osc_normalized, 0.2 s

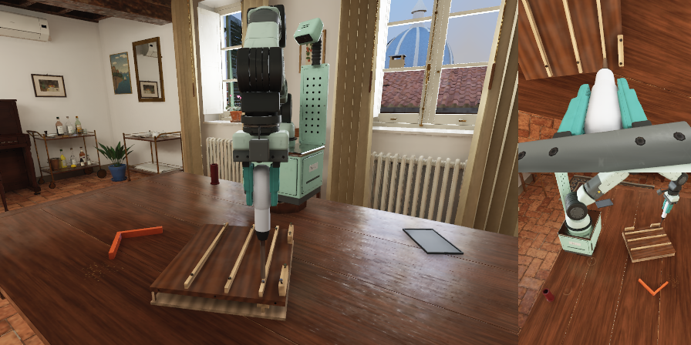R 520 256 233, -2 -1 -100, -48 88 1, 34. Camera 928 534 406, -80 -55 -24, -57 82 -1

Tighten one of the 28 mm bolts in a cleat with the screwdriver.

[-0.002, 0.006, 0.031, 0.000, 0.000, 0.000, 1.00]
